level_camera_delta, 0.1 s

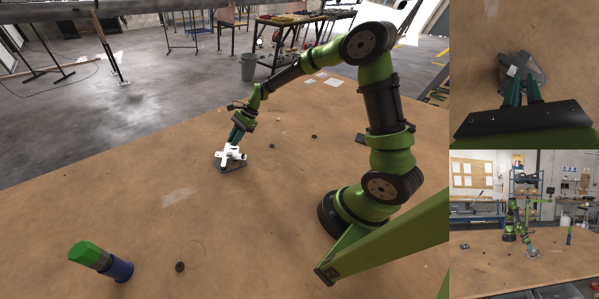R 34 468 523, -43 87 -25, -50 0 86, 16. Camera 550, 0 70 71, 100 0 0

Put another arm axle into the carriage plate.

R486505501500497501494
